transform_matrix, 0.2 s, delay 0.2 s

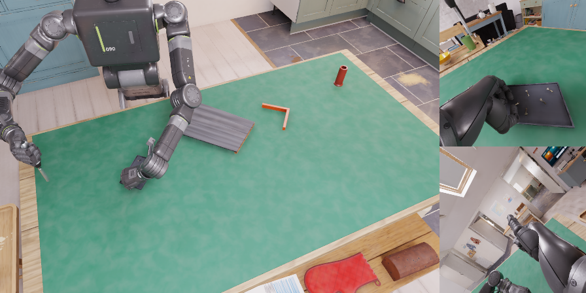R 525 -219 1065, 17 98 4, 98 -17 6, 0, tips 65 95 80, 22 49 78, 5 47 77, -12 45 76, -29 48 77. L 475 3 770, -34 2 -94, 6 100 0, 4, tips 17 -33 106, 18 -61 108, 6 -44 74, -10 -40 66, -21 -39 60. Base. Camera 1240 222 1826, -64 10 -76, 14 99 1
right matrix: -0.061 0.983 0.172 0.525 -0.025 -0.174 0.984 -0.219 0.998 0.056 0.035 1.065; gripper: 0.000; thumb: 0.065 0.095 0.080; index: 0.022 0.049 0.078; middle: 0.005 0.047 0.077; ring: -0.012 0.045 0.076; little: -0.029 0.048 0.077
left matrix: -0.940 0.060 -0.335 0.475 0.055 0.998 0.024 0.003 0.336 0.004 -0.942 0.770; gripper: 0.004; thumb: 0.017 -0.033 0.106; index: 0.018 -0.061 0.108; middle: 0.006 -0.044 0.074; ring: -0.010 -0.040 0.066; little: -0.021 -0.039 0.060
base: 0.000 0.000 0.000

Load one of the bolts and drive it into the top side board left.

right matrix: -0.061 0.983 0.172 0.525 -0.021 -0.174 0.985 -0.220 0.998 0.056 0.031 1.065; thumb: 0.064 0.095 0.080; index: 0.022 0.050 0.076; middle: 0.005 0.048 0.075; ring: -0.012 0.045 0.074; little: -0.029 0.049 0.076
left matrix: -0.941 0.035 -0.337 0.472 0.032 0.999 0.017 0.004 0.338 0.005 -0.941 0.759; index: 0.018 -0.060 0.107; ring: -0.010 -0.040 0.065; little: -0.021 -0.039 0.059
